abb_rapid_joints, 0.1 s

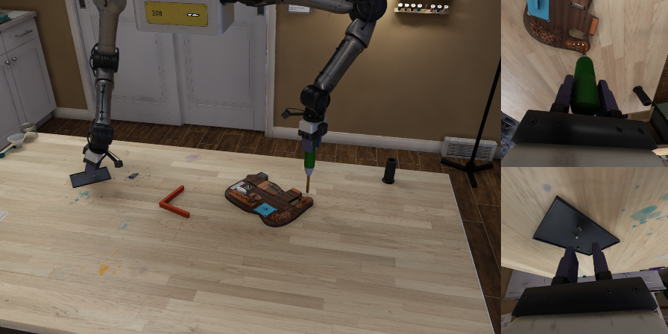R joints -26 24 -17 90 -10 -69 119, 162 -377 816, -1 -41 -91, 100 0 -1, 26. L joints -61 77 -1 120 41 -44 -74, 144 466 1003, 0 0 -100, -89 46 0, 37. Torso joints 717. Base. Camera 1520 552 1780, -83 -18 -53, -21 98 0
T_ROB_R: MoveAbsJ [-26.1,24.0,-17.0,89.9,-9.8,-68.5,119.3], vmax, fine, tool0;
T_ROB_R: g_MoveTo 26.0;
T_ROB_L: MoveAbsJ [-61.2,77.1,-1.5,119.6,40.6,-44.1,-73.5], vmax, fine, tool0;
T_ROB_L: g_MoveTo 36.8;
Set_torso [717.0];
Set_base [0.0,0.0,0.0];

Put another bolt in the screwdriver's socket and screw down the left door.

T_ROB_R: MoveAbsJ [-25.7,24.4,-17.9,88.9,-10.1,-67.7,120.4], vmax, fine, tool0;
T_ROB_L: MoveAbsJ [-62.7,77.7,-0.3,119.7,41.1,-43.2,-73.5], vmax, fine, tool0;
T_ROB_L: g_MoveTo 0.0;
